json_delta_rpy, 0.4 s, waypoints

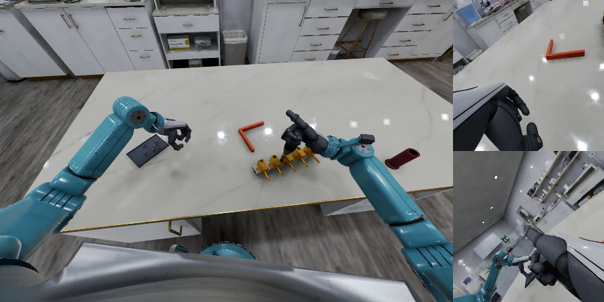R 441 -118 201, -50 86 8, 87 50 3, 0, tips 65 96 79, 22 32 67, 5 29 65. L 497 204 63, -22 -18 -96, -94 30 16, 8, tips 18 -30 106, 18 -64 108, 6 -43 74. Base. Camera 163 7 532, 57 6 -82, 10 -100 0

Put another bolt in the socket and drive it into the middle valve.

{"right": {"position": {"x": 0.1, "y": 3.4, "z": 0.3}, "rotation": {"roll": -0.9, "pitch": -0.3, "yaw": 0.2}, "thumb": {"thumb_x": -0.7, "thumb_y": 0.4, "thumb_z": 0.0}, "index": {"index_x": -0.1, "index_y": 4.0, "index_z": -7.0}, "middle": {"middle_x": 0.4, "middle_y": 6.0, "middle_z": -8.6}}, "left": {"position": {"x": 8.2, "y": 45.9, "z": -9.2}, "rotation": {"roll": 5.2, "pitch": -1.9, "yaw": 24.3}, "thumb": {"thumb_x": -0.2, "thumb_y": 0.2, "thumb_z": 0.3}, "index": {"index_x": 0.1, "index_y": 0.6, "index_z": -0.1}, "middle": {"middle_x": 0.0, "middle_y": -0.3, "middle_z": -0.4}}}
